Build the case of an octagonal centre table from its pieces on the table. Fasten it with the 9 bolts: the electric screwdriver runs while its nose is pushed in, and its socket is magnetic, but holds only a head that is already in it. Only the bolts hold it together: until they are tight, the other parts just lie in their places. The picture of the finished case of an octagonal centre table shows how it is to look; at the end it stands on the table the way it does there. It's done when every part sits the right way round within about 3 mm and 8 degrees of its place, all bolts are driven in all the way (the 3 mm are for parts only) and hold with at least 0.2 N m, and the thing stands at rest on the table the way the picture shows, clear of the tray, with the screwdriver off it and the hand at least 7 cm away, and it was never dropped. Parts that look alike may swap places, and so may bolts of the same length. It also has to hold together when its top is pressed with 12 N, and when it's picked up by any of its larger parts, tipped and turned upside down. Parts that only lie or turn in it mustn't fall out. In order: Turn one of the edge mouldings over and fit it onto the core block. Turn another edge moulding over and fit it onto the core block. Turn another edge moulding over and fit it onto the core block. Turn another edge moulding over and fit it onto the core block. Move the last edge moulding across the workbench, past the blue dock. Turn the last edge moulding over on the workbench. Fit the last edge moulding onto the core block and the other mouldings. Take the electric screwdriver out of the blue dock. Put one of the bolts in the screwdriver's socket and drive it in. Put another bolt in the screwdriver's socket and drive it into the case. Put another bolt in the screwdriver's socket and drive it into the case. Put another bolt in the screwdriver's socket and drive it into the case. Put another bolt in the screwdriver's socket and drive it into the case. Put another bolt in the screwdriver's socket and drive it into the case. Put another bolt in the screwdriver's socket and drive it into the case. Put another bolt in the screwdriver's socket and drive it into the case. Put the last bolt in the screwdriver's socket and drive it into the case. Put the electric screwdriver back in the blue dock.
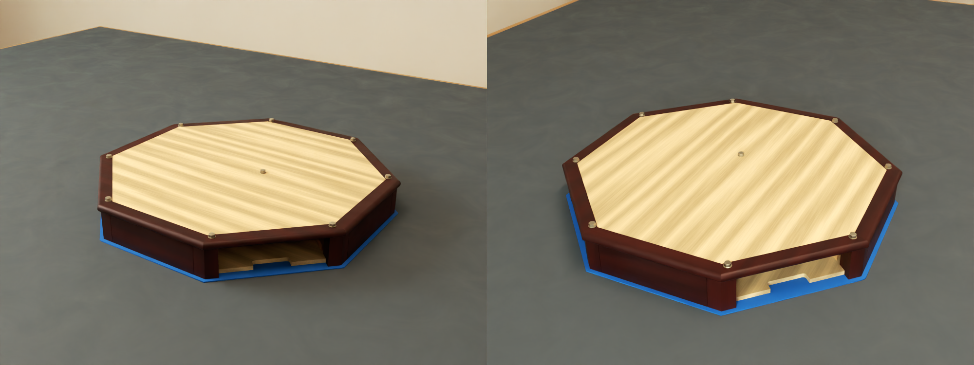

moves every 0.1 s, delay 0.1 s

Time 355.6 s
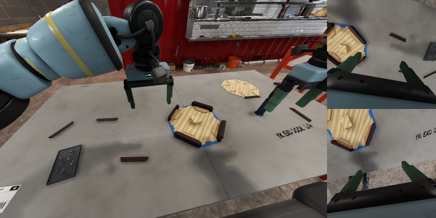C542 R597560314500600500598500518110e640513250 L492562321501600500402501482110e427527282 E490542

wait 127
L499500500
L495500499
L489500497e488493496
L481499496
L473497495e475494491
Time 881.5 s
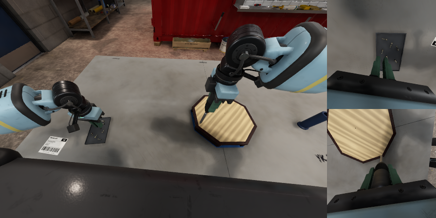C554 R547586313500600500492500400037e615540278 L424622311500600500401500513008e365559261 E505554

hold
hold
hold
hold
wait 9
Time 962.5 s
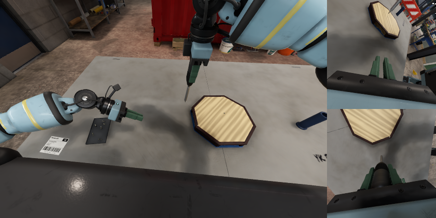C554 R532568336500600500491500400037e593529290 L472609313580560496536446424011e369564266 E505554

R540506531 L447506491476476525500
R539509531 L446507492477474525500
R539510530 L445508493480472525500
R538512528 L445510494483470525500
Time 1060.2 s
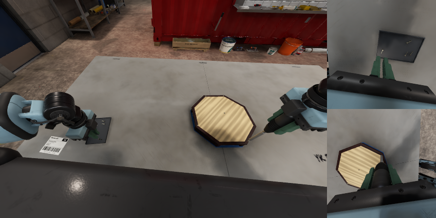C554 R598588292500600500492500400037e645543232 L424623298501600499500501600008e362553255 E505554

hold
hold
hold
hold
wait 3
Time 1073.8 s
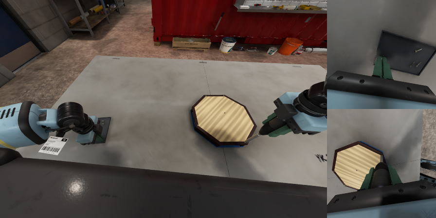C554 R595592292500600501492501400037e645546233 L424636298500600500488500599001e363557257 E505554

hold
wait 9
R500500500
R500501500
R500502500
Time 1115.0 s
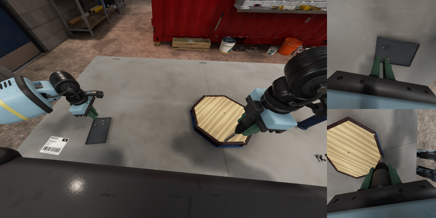C554 R570587291500600500492500400037e637541253 L414623324499600499502499400009e367560264 E505554

hold
hold
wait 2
R499500500 L500502500
R498502500 L500508501500501500500
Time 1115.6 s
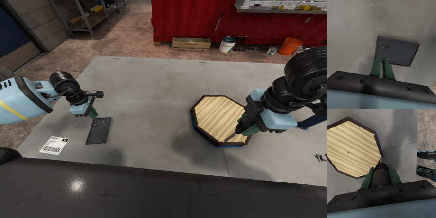C554 R570587291500600500492500400037e637541253 L414623324499600499502500400009e367560264 E505554

R497504500 L501515502500502500500
R497506501 L501521501500503500500
R497507501 L500522501500503500500
R498505501500501500500 L500519501
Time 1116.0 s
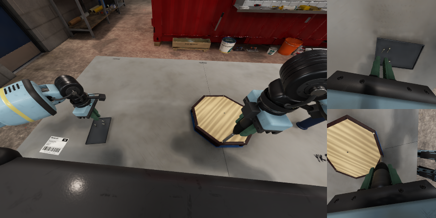C554 R569590291500600500492500400037e636542254 L414630325499600499499499400009e368563265 E505554

R499502501 L500514500
R500501500 L500508500
L500504499
R500500500 L502503499
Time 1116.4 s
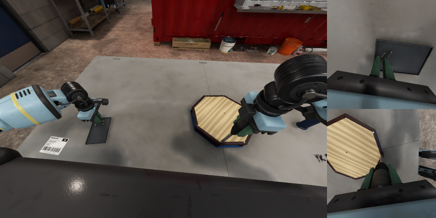C554 R568592291500600501491500400037e636543255 L414635325499600499498499400009e369564265 E505554

L503502500
L504501501
hold
hold
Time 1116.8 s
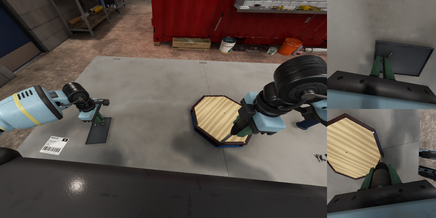C554 R568592292500600500491500400037e636543255 L415636325499600500498500400009e369565266 E505554

L502501500500500500491
hold
hold
L500501499
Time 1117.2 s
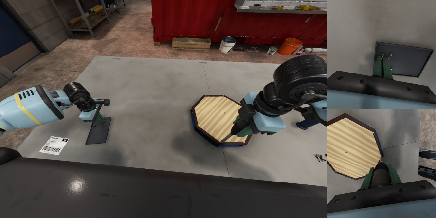C554 R568592292500600500491500400037e636543255 L416636325499600500498500400001e370565266 E505554

hold
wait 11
R500500500
R500502500
R500503500
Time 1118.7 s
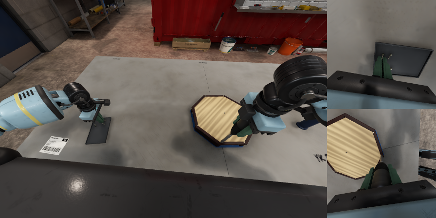C554 R568592292500600500491500400037e636543255 L416636325499600500498500400001e369565266 E505554

R500502500
R500501500
R500501500
hold
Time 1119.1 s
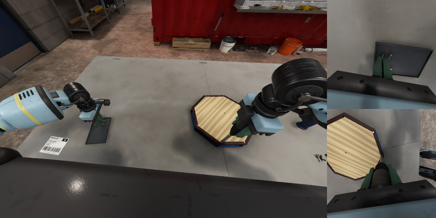C554 R568593292500600500491500400037e636544255 L416636325499600500498500400001e369565266 E505554

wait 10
R500501500
R500503500
R500505500
hold
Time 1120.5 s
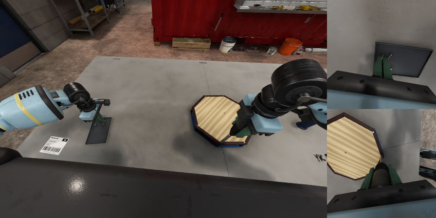C554 R568594292500600500491500400037e636544255 L416636325499600500498500400001e370565266 E505554

hold
R500503500
hold
R500504500
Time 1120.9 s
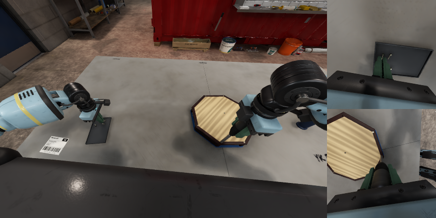C554 R568594292500600500491500400037e636544255 L416636325499600500498500400001e370565266 E505554

hold
hold
R499504500
hold
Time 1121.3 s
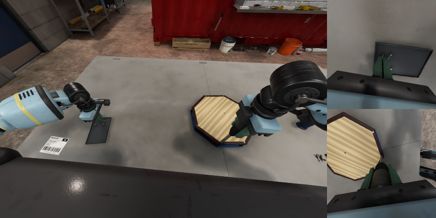C554 R568594292500600500491500400037e636544255 L416636325499600500498500400001e370565266 E505554

R500503499
hold
R501504500
hold
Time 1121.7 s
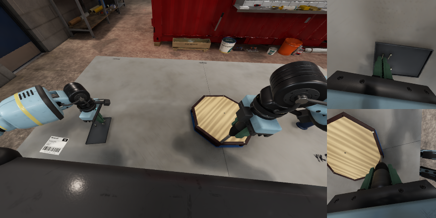C554 R568595292500600501491501400037e636544255 L416636325499600500498500400001e370565266 E505554

hold
R500504500
hold
R500504500
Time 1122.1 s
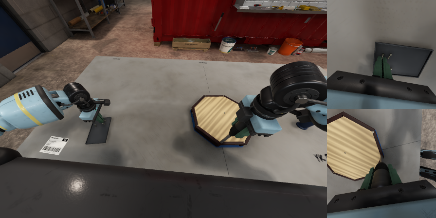C554 R568595292500600501491501400037e636545255 L416636325499600500498500400001e370565266 E505554

hold
R500504500
hold
R500504500
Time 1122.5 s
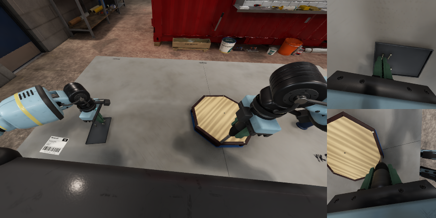C554 R568595292500600501491501400037e636545255 L416636325499600500498500400001e370565266 E505554

hold
R500504500
hold
R500505500
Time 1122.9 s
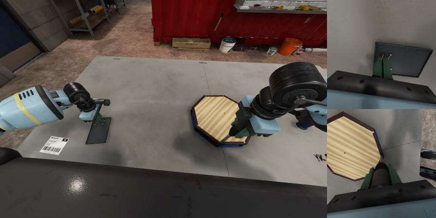C554 R568595292500600501491501400037e636545255 L416636325499600500498500400001e370565266 E505554

hold
hold
hold
hold
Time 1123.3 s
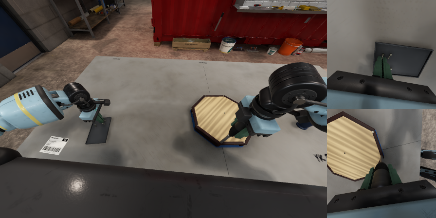C554 R568595292500600501491501400037e636545255 L416636325499600500498500400001e370565266 E505554

hold
hold
R500504500
hold
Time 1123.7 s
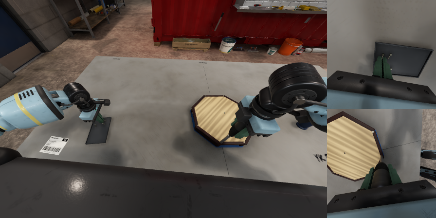C554 R568595292500600501491501400037e636545255 L416636325499600500498500400001e370565266 E505554

hold
R500505500
hold
R500504500
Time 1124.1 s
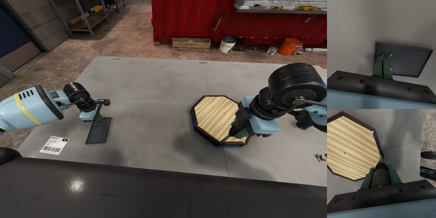C554 R568596292500600501491501400037e636545255 L416636325499600500498500400001e370565266 E505554

hold
hold
hold
hold
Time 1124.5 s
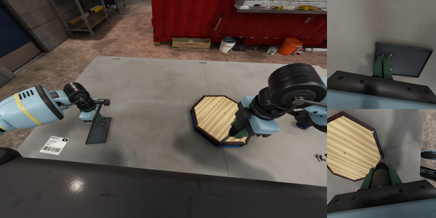C554 R568596292500600500491500400037e636545255 L416636325499600500498500400001e370565266 E505554

Re488573502
hold
hold
R502504500500502502500
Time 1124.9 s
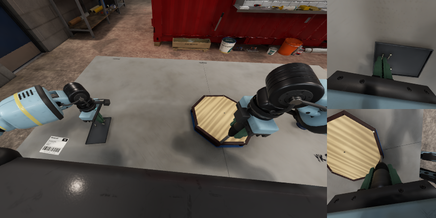C554 R568595292501600500493501400036e633561256 L416636325499600500498500400001e369565266 E505554

hold
R500504500
R500505500
hold
